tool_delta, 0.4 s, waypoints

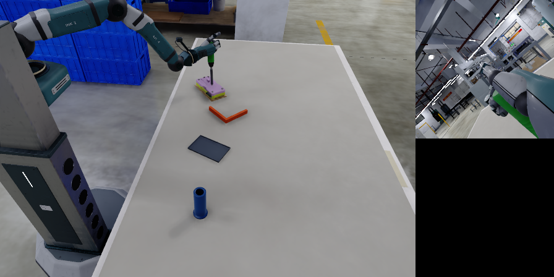R 29 546 1337, 35 -3 94, 92 -15 -35, 0, tips 67 95 79, 22 45 79, 5 45 77. Base. Camera 1551, 0 66 75, 100 0 0

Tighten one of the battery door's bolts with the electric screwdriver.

R502516489498508511500t497501500i501499493m500500494 B500500500
